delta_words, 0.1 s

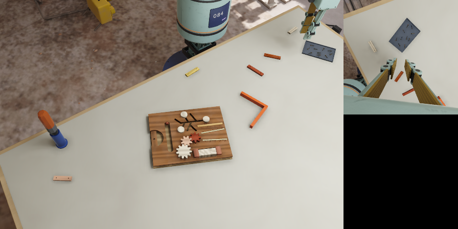R 608 966 1088, -1 100 -2, 13 -1 -99, 32. Base. Camera 1103, -1 83 55, 100 1 0

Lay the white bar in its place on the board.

R right 46 down 15 away 28 tipaway 1 ccw 2 tipright 1
